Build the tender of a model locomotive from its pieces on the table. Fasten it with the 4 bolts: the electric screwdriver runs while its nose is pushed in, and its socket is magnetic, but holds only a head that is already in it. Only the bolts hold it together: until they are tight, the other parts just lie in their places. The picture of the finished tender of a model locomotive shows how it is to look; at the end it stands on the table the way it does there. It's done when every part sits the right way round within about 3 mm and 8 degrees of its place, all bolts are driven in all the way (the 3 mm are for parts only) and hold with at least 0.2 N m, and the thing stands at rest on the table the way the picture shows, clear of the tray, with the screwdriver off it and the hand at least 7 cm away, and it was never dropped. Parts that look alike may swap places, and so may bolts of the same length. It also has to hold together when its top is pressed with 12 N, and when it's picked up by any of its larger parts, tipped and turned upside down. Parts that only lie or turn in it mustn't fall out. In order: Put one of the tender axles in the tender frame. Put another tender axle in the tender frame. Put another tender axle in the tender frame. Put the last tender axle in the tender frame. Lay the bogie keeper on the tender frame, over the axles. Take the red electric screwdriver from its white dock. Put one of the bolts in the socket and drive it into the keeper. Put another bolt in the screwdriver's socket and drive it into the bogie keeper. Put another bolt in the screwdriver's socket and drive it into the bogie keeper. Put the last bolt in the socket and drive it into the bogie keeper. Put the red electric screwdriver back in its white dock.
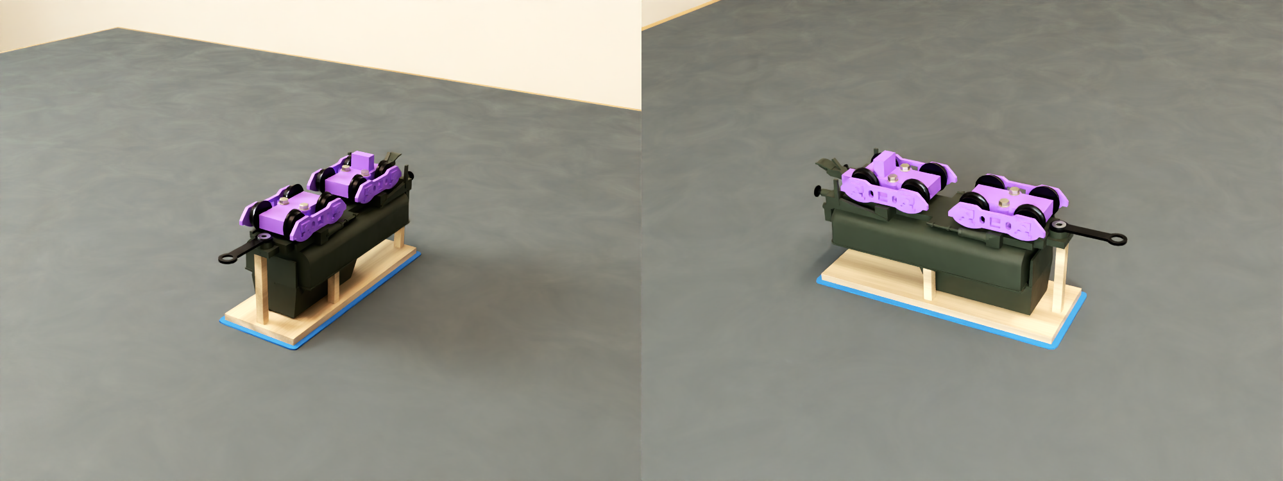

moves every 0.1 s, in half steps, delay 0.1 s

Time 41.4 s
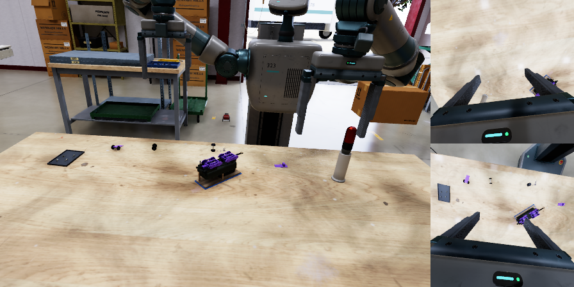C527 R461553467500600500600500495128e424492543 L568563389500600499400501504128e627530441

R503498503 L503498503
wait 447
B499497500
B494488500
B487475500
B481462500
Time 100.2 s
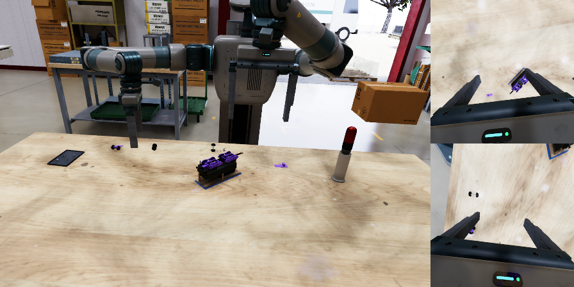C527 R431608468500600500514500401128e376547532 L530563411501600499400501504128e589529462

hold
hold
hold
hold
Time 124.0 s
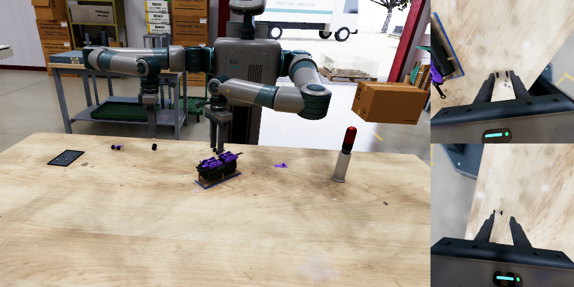C527 R439616496500600500514500401044e371550546 L505631496500600498444501583044e582565462

hold
hold
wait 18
L501492501
L503470500
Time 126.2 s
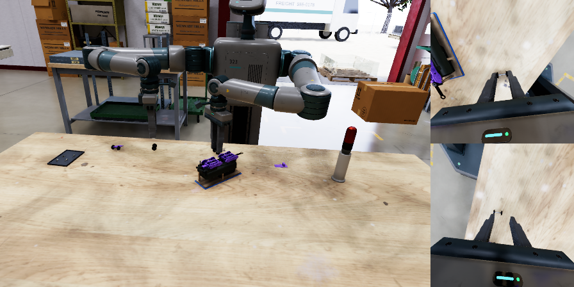C527 R439616496500600500514500401044e371550546 L504631496500600499444501583032e582565462

L504444493
L507420479500498500500
L510412459500496500500
L511414438500494500500
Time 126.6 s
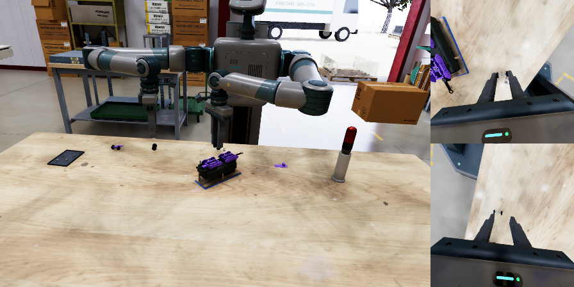C527 R439616496500600500514500401044e371550546 L505621493500600498444501583032e584557461

L514424418500492500500
L514436401500490500500
L518450391500490500500
L521468388499490501500
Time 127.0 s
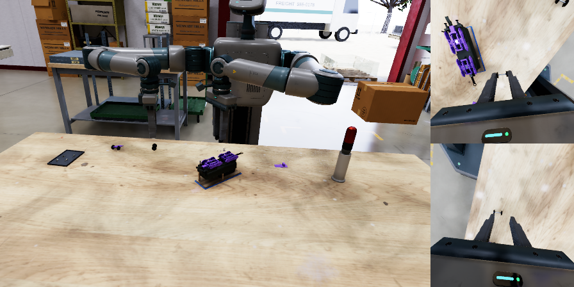C527 R439616496500600500514500401044e371550546 L507608478500600499440501580032e590549460

L522484392499492501500
L521494405499492501500
L517502424
L513512448497496500500
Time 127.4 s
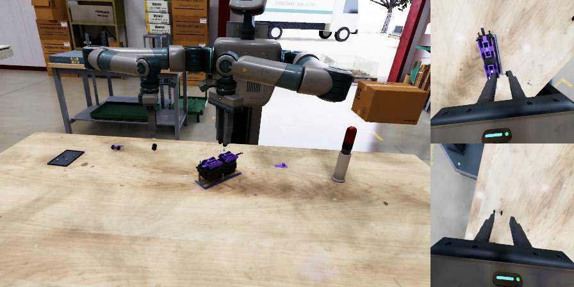C527 R439616496500600500514500401044e371550546 L511605460500600500436500577032e595549460

L508522469
L503526486
L501522496
L500512500
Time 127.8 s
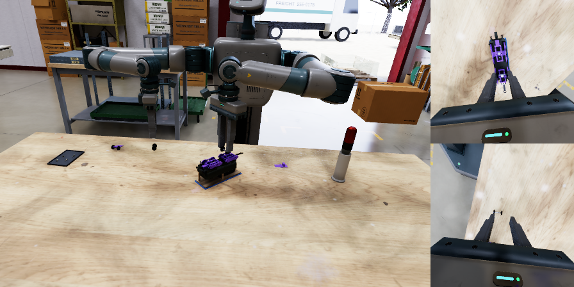C527 R439616496500600500514500401044e371550546 L512609454500600499435501576032e596551460

L501504501
hold
hold
hold
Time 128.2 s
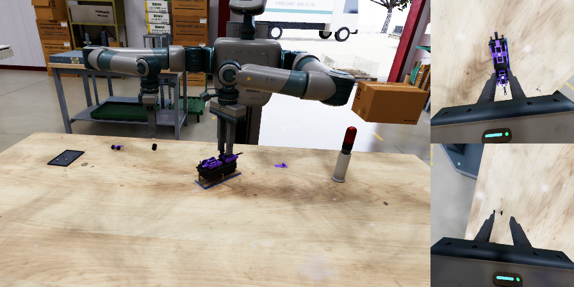C527 R439616496500600500514500401044e371550546 L512611454500600499435501576032e596552460

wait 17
L501502501
L501506501
L501510501
L501510501
L501510501
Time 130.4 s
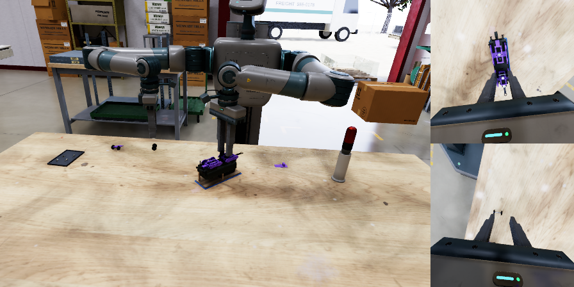C527 R439616496500600500514500401044e371550546 L512612454500600499435501576032e596553460

L503508503
L503506503
L504506501
L504506501
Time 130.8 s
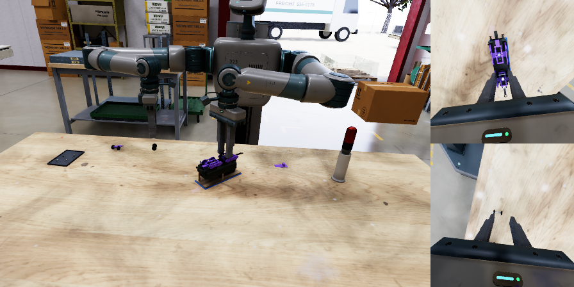C527 R439616496500600500514500401044e371550546 L512614454500600499435501576032e596554460

L503506503
L503502503
hold
hold
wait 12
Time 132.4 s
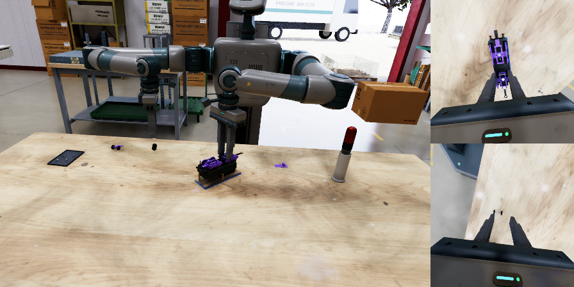C527 R439616496500600500514500401044e371550546 L512615454499600498435501576032e597555460

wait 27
L503500503500500500515
R501508507 L503500503500500500504
R501520516500500500471 L503500503500500500506
R500534523 L500500503
R497542523
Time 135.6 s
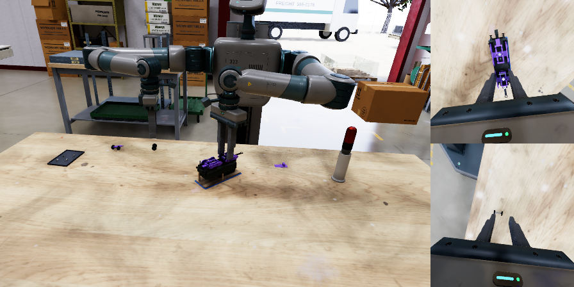C527 R439618497500600500514500401015e371551547 L512615454500600498435501576039e597555460

R499540518 L500496500
R500534511 L500490500
R501524507 L503474500
R501516504 L507456501
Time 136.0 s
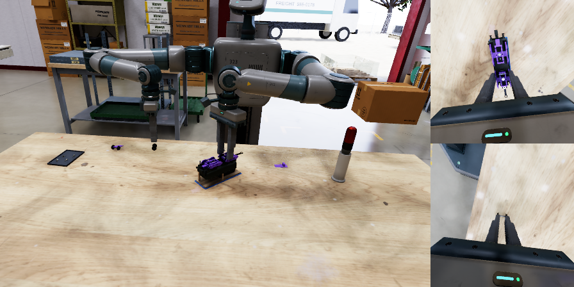C527 R439626500500600500514500401015e371553549 L512614454500600499435501576039e596554460

R503510503 L534448508500502500500e530466501
R503508500e500502494 L568452520500506500500
R504508501 L600468529500508500500
R504506501 L616482534501510501500
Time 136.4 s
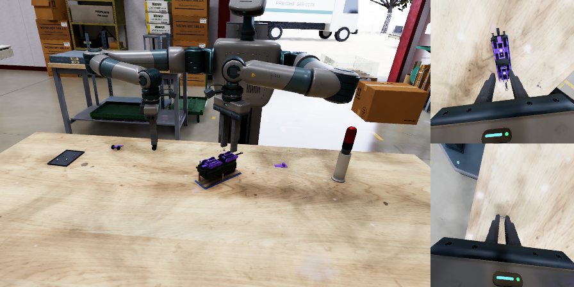C527 R439628500501600500514500401015e371554549 L519606456500600498437501577039e606548461

R503508503 L620498535503512500500
R501508501 L620504538501512499503
R499504501 L620504538501512499500
R496500501 L622502539501512499496
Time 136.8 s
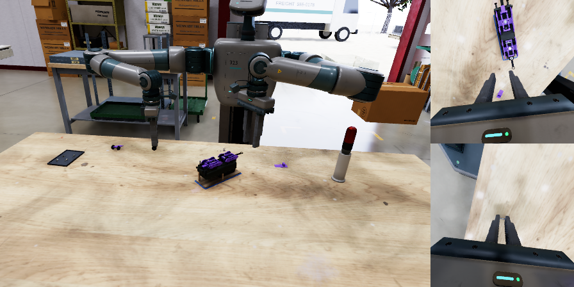C527 R439630500500600500514500401015e371554549 L539605462499600498442501581042e626550465

R492500500 L622502537501512499500
R489500500 L619502534501514499496
R489500500 L617502532501514499500
R490502499 L619500531501512499500
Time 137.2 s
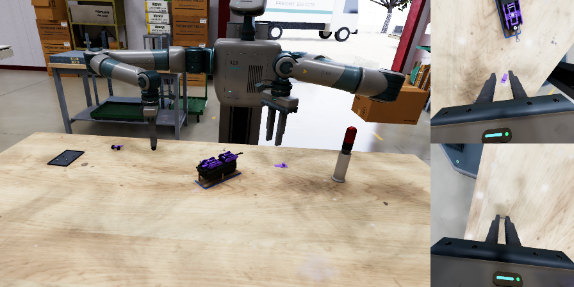C527 R437630500501600500514500401015e370554551 L560606468499600498449501586037e647551473

R493502499 L620500532501512499500
L623500532501512499500e615500583
R499498501 L623500532501512499500
R499492501499500501529 L620498532501512499500
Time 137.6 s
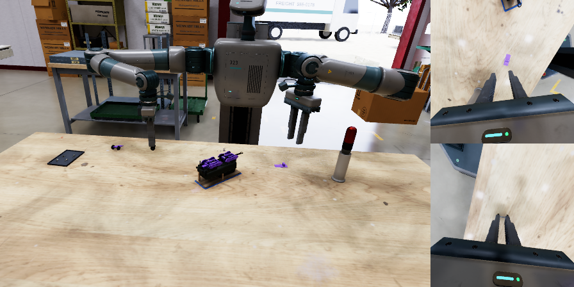C527 R436630499500600500514500401015e370554552 L581606473499600499455501589037e667552488

R501488501 L619498534501512499500
R504486501 L619502534500512500503
R506488503 L622506534500512500500
R504490501 L622506534500512500495e582498627
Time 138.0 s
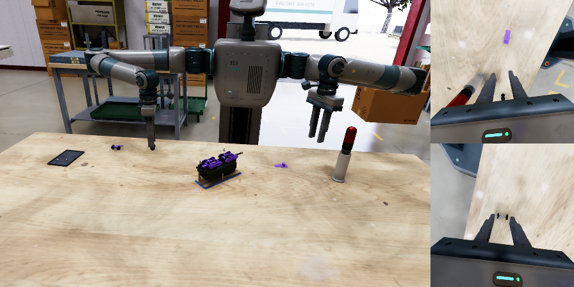C527 R436628499500600499514499401044e370554552 L602606479499600499462501592040e684553508

R504494501 L616506534501512499500
R501496501 L609510529500512497500
L593520525500510497500
L576530522500508500500
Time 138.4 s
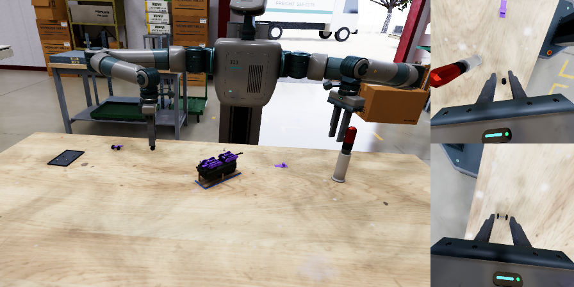C527 R437627499500600499514499401044e370553551 L622608484499600499469501595035e695553530

L557538520500506500500
L542540517500506500500
L525530511
hold
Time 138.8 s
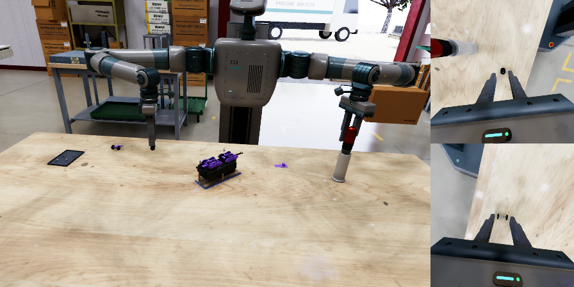C527 R437627499500600499514499401044e370553551 L632615487499600499473500596035e699554541

hold
hold
hold
hold
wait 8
